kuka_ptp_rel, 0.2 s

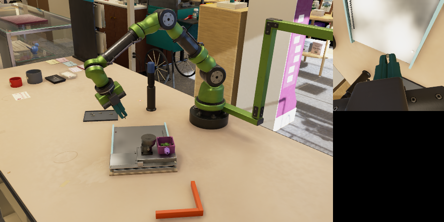R joints 25 38 15 85 -43 102 -116, 373 -113 107, -45 5 -89, 87 -21 -45, 5. Camera 991 820 658, -60 -67 -44, -75 66 2

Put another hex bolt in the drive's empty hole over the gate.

PTP_REL {A1 2.19, A2 -1.96, A3 6.47, A4 3.64, A5 8.21, A6 -8.44, A7 -6.63}
GRIP(0.1)
